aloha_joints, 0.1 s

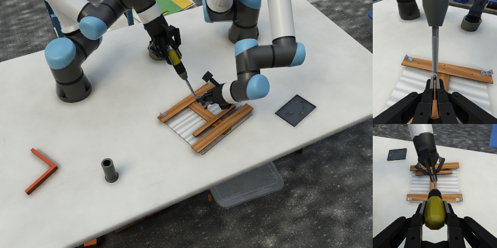R joints 40 -19 134 147 96 22, 316 -61 252, 47 27 -84, 31 -94 -13, 32. L joints 20 28 96 87 55 38, 427 2 105, -65 -37 -66, -50 87 0, 2. Camera 1210 -422 1073, -56 26 -78, 43 90 -1
[0.341, 0.483, 1.673, 1.516, 0.965, 0.655, 0.02, 0.699, -0.336, 2.338, 2.560, 1.672, 0.392, 0.37]

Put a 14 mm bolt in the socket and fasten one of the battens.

[0.342, 0.479, 1.674, 1.513, 0.964, 0.656, 0.00, 0.700, -0.338, 2.338, 2.561, 1.672, 0.392, 0.26]
